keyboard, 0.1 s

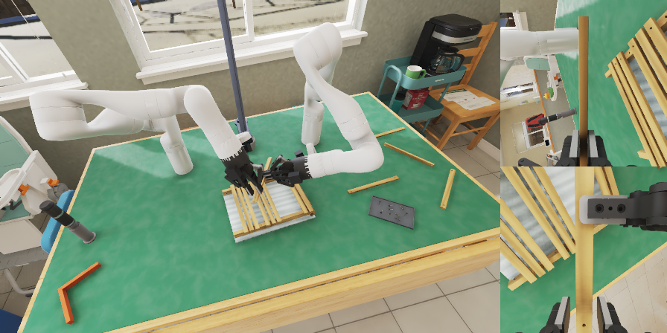R -44 567 447, 37 90 -24, 89 -42 -19, 26. L 9 594 521, -90 40 19, 36 91 -23, 6. Camera 795, -7 72 69, 100 10 0

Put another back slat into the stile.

L> x6
